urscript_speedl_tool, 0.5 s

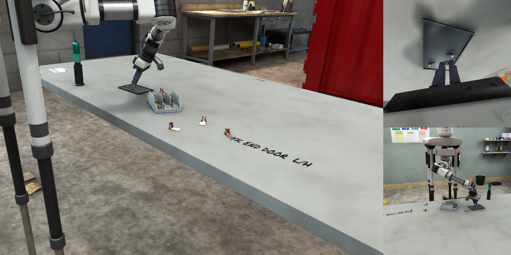R -250 407 1533, -43 90 10, -21 1 -98, 11. Base. Camera 1210, 2 38 92, 100 -4 0

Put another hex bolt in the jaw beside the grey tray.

speedl(in_tool([0.061, 0.016, -0.029, -0.11, 0.56, -0.38]), a=5)
rq_move(255)
set_base([0.000, 0.000, 0.000])
